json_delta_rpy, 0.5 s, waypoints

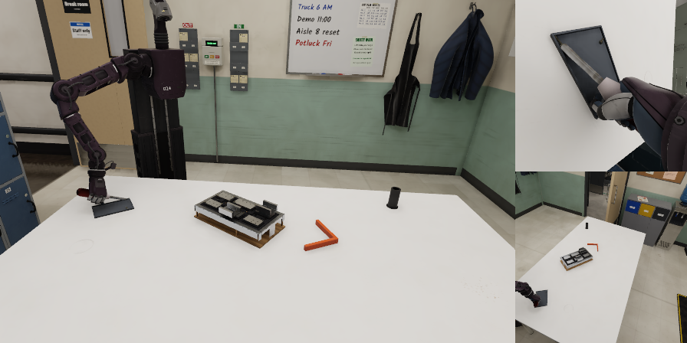R 276 -462 17, -33 -34 -88, 94 0 -35, 0, tips 30 53 87, 16 29 60, 4 28 60, -7 24 57, -18 24 54. Base. Camera 1539 -703 671, -68 61 -41, 66 75 2

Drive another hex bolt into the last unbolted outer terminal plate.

{"arm": {"position": {"x": -5.8, "y": 2.8, "z": -1.2}, "rotation": {"roll": 1.0, "pitch": -0.7, "yaw": -2.3}, "thumb": {"thumb_x": -1.5, "thumb_y": 2.2, "thumb_z": -1.3}, "index": {"index_x": 1.0, "index_y": 9.1, "index_z": -15.9}, "middle": {"middle_x": 0.3, "middle_y": 10.6, "middle_z": -9.8}, "ring": {"ring_x": -1.1, "ring_y": 11.0, "ring_z": -12.0}, "little": {"little_x": -0.9, "little_y": 10.8, "little_z": -15.3}}, "base": {"forward": 0.0, "left": -0.1, "turn_left": 0.0}}
